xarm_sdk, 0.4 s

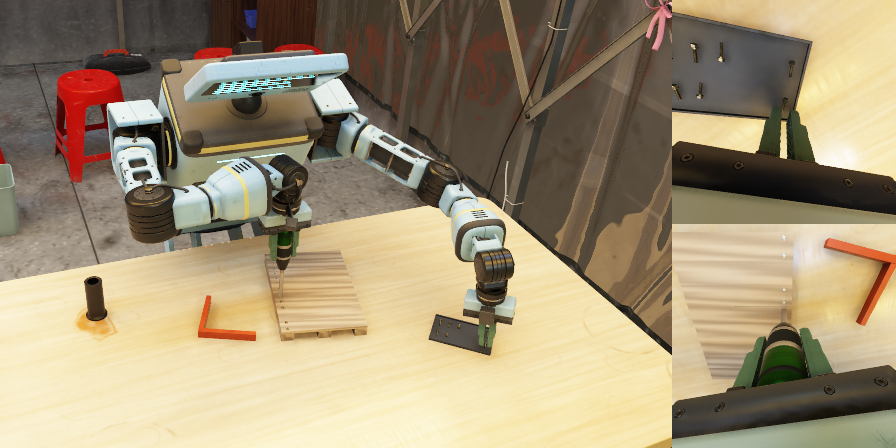R 361 16 162, 1 0 -100, 0 -100 0, 38. L 665 411 31, 9 8 -99, 70 70 12, 9. Base. Camera 1657 -544 1150, -74 40 -54, 42 90 9
right.set_servo_cartesian([361.5, 15.5, 162.0, 180.0, -0.4, -0.1])
right.set_gripper_position(291)
left.set_servo_cartesian([665.4, 411.5, 30.5, 173.3, 0.3, 135.0])
left.set_gripper_position(66)
base.move(0.0, 0.0, 0.0)

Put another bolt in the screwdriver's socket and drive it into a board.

right.set_servo_cartesian([361.6, 15.6, 155.4, 180.1, -0.2, -0.1])
right.set_gripper_position(2)
left.set_servo_cartesian([665.5, 412.4, 16.0, 173.4, 0.3, 134.7])
left.set_gripper_position(67)
